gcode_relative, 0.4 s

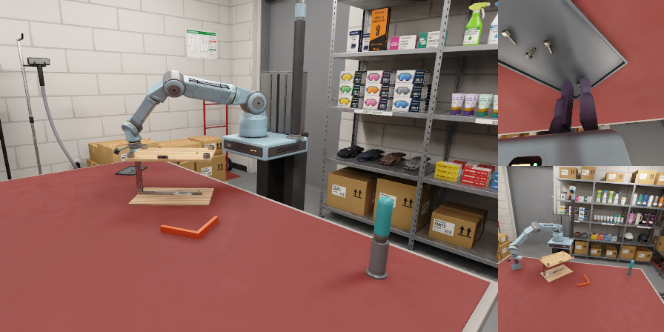R 541 -358 25, -7 0 -100, 1 -100 0, 11. Base. Camera 1219 1221 450, -66 -71 -26, -73 68 1

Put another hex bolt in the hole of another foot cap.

G91 G1 X0.0 Y0.0 Z-6.5
